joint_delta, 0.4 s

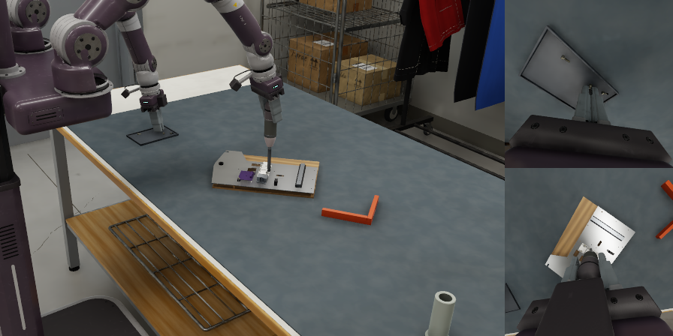R joints 3 47 25 69 -1 24 1, 591 -220 197, 25 -2 -97, -5 -100 1, 36. L joints 13 55 56 47 28 19 -93, 472 248 19, 10 -14 -99, 80 60 0, 4. Torso joints 815. Base. Camera -430 -1482 845, 54 71 -45, 80 -59 2

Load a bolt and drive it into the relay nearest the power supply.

R501504503499504492497490 L485517454536405494604503 B500500500
